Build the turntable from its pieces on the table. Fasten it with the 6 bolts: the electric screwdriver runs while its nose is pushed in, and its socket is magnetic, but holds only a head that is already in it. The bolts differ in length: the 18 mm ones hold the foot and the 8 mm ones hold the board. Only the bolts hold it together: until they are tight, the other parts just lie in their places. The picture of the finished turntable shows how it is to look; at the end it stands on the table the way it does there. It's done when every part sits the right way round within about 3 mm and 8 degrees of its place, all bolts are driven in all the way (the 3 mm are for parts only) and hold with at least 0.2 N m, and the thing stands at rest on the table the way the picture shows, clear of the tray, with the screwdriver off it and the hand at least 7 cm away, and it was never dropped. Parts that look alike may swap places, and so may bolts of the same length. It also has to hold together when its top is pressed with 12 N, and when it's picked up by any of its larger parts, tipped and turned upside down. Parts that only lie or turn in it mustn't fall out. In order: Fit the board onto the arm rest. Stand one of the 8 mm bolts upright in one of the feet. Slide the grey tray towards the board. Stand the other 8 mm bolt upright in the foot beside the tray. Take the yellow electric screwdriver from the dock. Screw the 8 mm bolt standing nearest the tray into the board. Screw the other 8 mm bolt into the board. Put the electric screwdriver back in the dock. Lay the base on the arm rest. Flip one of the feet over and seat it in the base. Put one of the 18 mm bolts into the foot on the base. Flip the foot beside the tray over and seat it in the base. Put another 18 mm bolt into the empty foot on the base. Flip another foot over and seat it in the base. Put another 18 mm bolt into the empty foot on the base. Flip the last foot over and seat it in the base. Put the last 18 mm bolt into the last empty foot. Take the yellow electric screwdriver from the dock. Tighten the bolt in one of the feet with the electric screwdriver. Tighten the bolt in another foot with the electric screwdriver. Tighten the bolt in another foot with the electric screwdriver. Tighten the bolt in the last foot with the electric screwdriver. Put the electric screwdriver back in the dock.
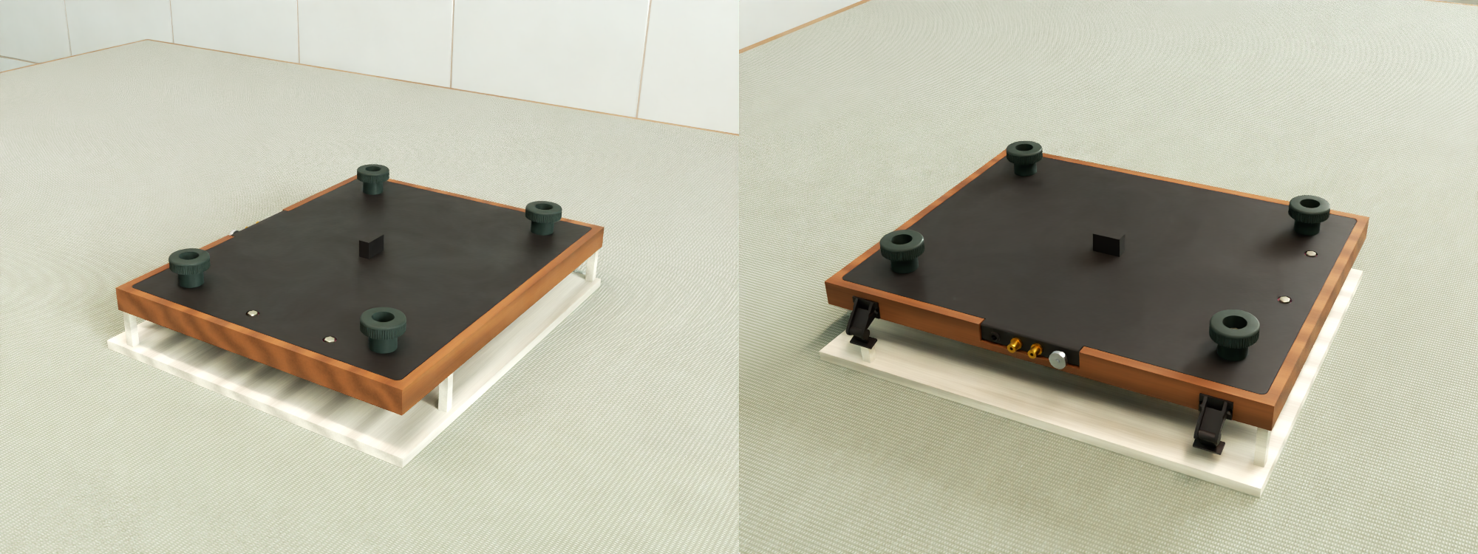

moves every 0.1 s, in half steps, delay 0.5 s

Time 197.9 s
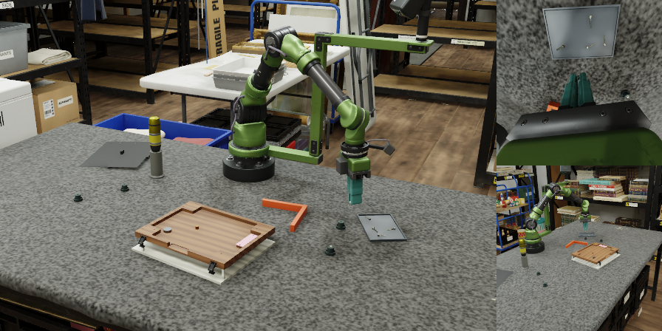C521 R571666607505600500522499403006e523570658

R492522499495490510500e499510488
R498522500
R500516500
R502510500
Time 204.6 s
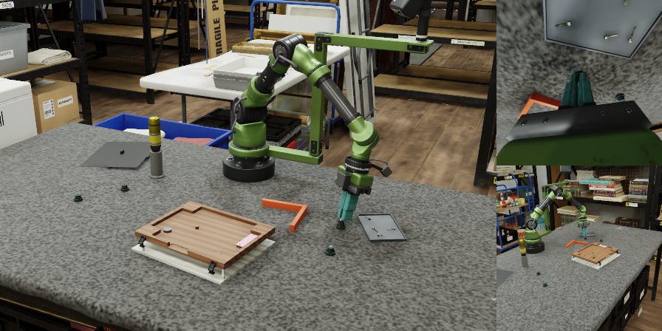C521 R566678607481597487547497412006e529575655

R500502500
hold
hold
hold
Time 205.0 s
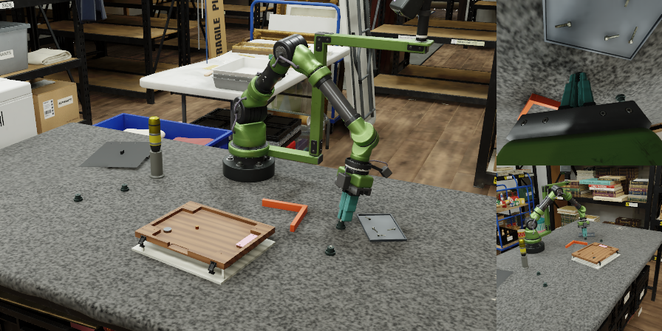C521 R566679607481597487547497412006e530575655

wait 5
R500502500
hold
R500502500500500500514
R500502500500500500508
hold
hold
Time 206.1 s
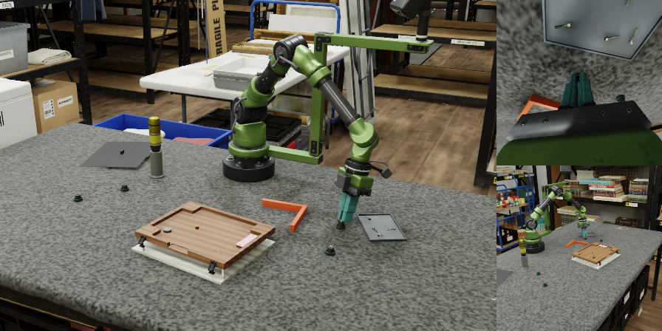C521 R566679607481597487547497412006e530576655

hold
hold
hold
hold
hold
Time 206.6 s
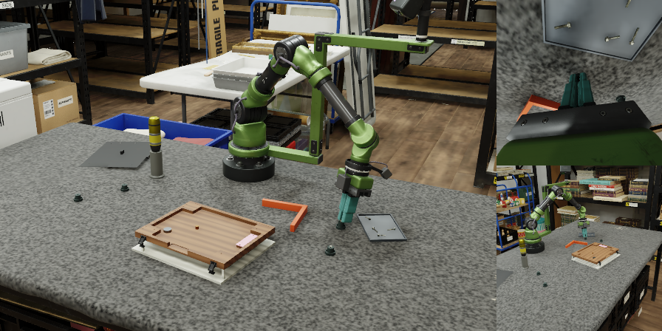C521 R566680607481597487547497412014e530576655

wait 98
R498496500
R494482502500498498500
R482470503502496494500
R461466507505490490500
R441466510509486487500
R425464512511482483500
R413464513513480481500
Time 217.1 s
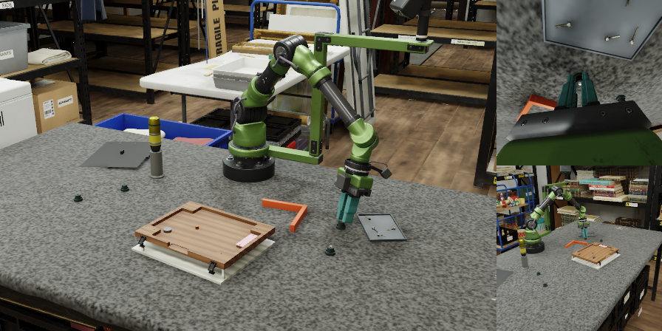C521 R565678607482597487547497412014e529575655

R409466515515478481500e414470530
R408468517517478481500
R410472521520478479500
R412478523522476480500
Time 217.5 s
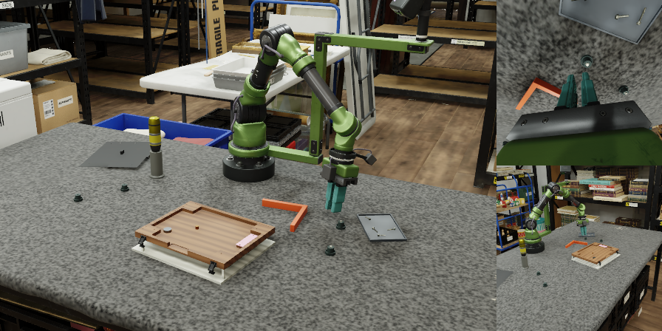C521 R554671609492599491555497417014e516567660

R416484524521474482500
R420488522521476484500
R426492522521478484500
R434496523519480485500
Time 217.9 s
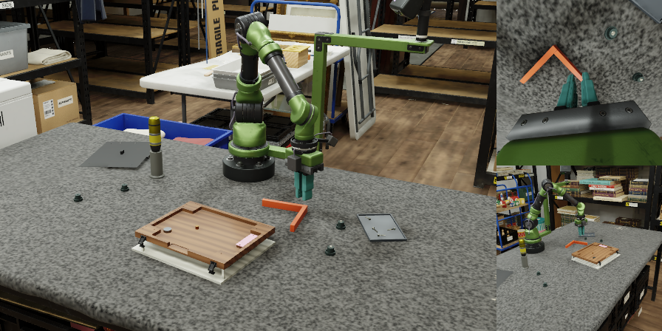C521 R534664613507600503567497426014e499561667

R448498518515482491500
R461498513513486493500
R465498511512488495500
R461498513513488493500
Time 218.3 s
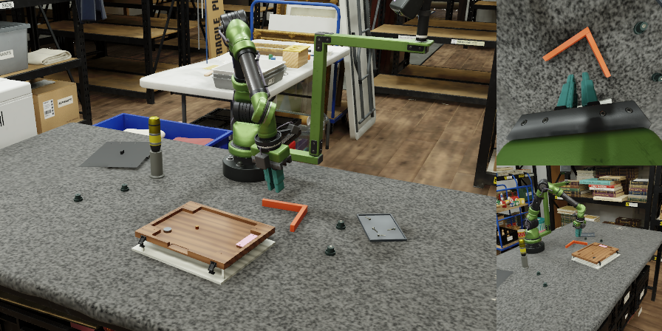C521 R517661618519596521579498438014e489562668

R450496522517484491500
R440496527521480490500
R433496533525478490500
R429496535525476490500
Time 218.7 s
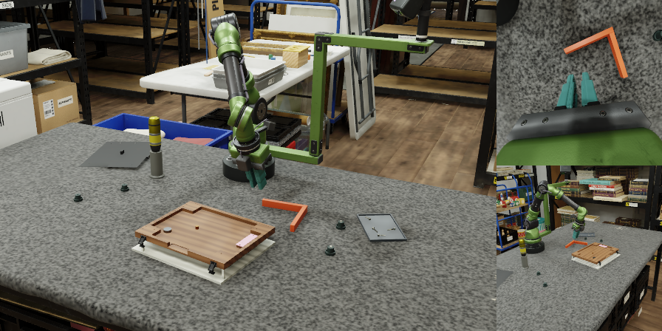C521 R507661622522592532585498447014e484564667

R427496539527476492500e465524485
R429494543529476492500
R432494549529476492500
R438494551527476494500
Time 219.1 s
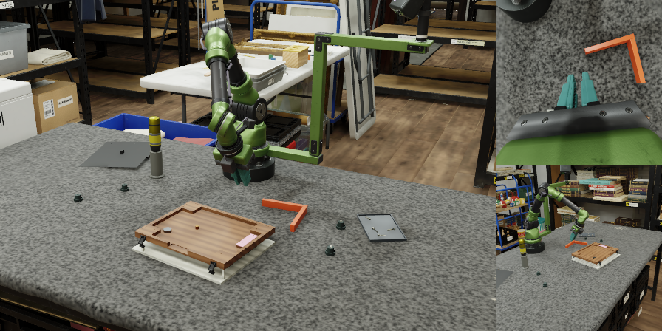C521 R495660628523584548591499459014e478567664

R444494550524478496500
R453494543522480498500
R464494531518484499500
R472496526514488499500
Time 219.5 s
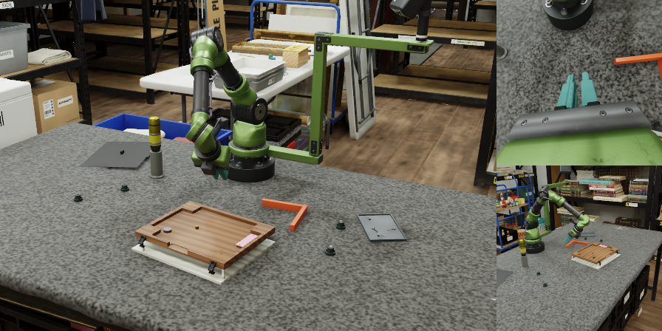C521 R480658637518571568597499476014e472572661

R472496528514488499500
R465496535518486499500
R454494545524480502500
R448490550526478502500
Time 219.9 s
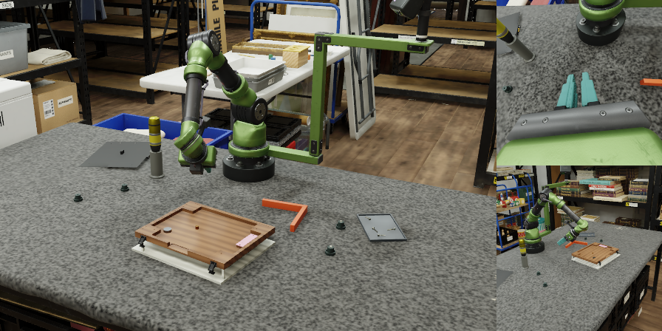C521 R470657645510560579599499488014e470573660

R446488552528476502500
R444488552528476502540e496506496
R446490552528476504540
R446490552528476506540
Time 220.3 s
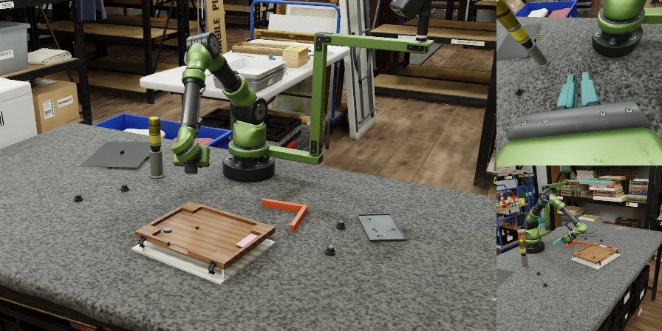C521 R462656654500548588600500500014e470575659

R448490552527476508540
R448490550527476508531
R450492548525476508500
R454494549521480508500
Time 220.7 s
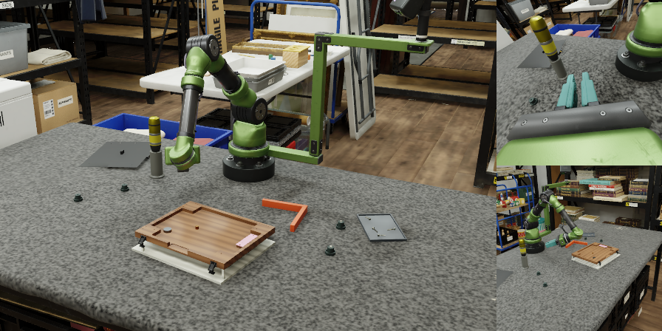C521 R450654665483529594598500518016e470576658

R462500545514486507500e482508505
R473504540508492505500
R484506529
R493506517
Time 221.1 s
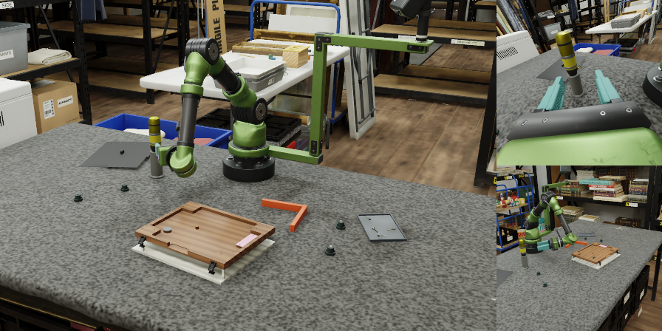C521 R439652676466508594594500535062e469577656

R495504510
R496502506
R498500504
R500500504
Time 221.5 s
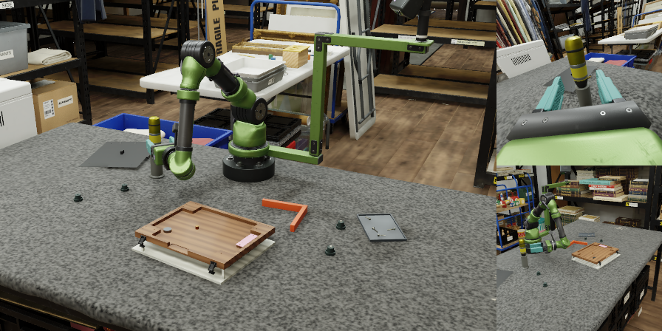C521 R433652685459500591591500541062e466579657

hold
hold
hold
hold
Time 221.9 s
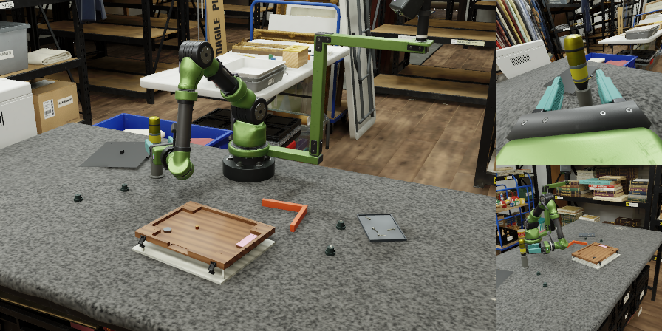C521 R432653686459500591591500541062e465579657

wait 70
R498500504500500500496
R495500518
R491500533
R486500549500500500506
R484500557
R486500549
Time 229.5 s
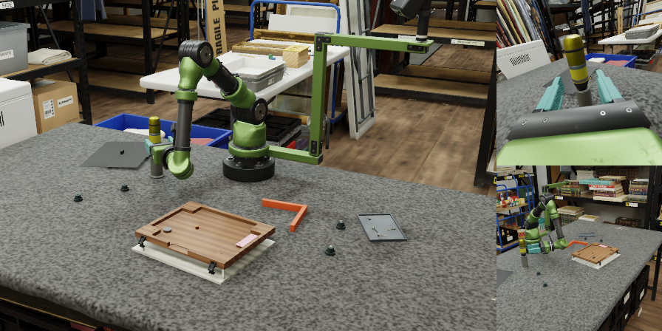C521 R432653687459500591591500541062e465579658

R491500537
R492500527498500500500
R494500522e489496517
R497500514
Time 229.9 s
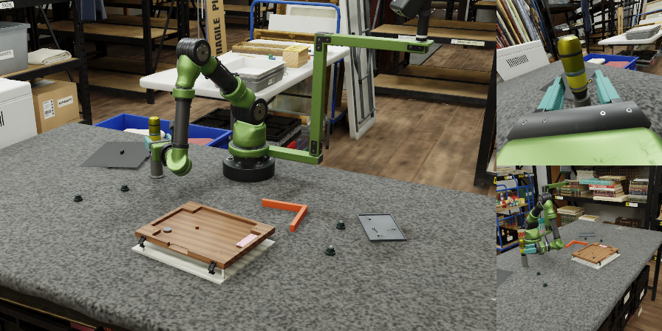C521 R429653696459500591591500541058e462577662

R499500508
R500500506
R500500506
hold
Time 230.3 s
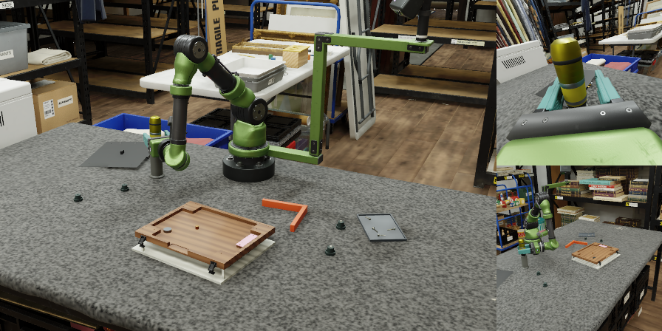C521 R427653703459501591591500541058e460576665

hold
R502500502502502498460
R502500502502502498460
R502500500500500500460
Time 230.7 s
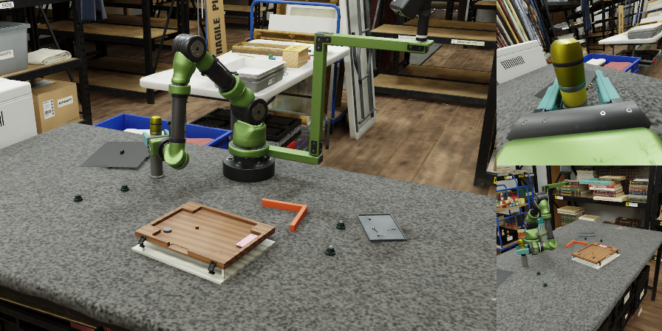C521 R427653704459501591591500541058e460576666

hold
R504500502500500500460
R506504502500500498490
R506504502502500498490
R506504502502500498490
